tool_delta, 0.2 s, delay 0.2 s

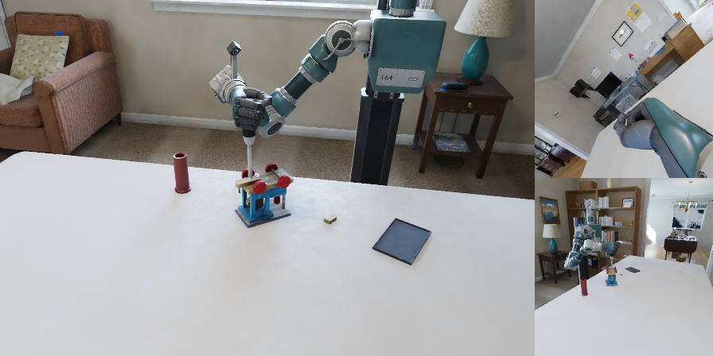R 22 351 878, 87 8 -49, -49 -1 -87, 0, tips 35 65 102, 20 41 65, 5 39 66, -9 34 65, -21 30 63. Base. Camera 662, 1 51 86, 100 -1 0

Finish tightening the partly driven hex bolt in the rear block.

R494501512500496500500t499501499i501504489m499506489r498507481l498511485 B500500500
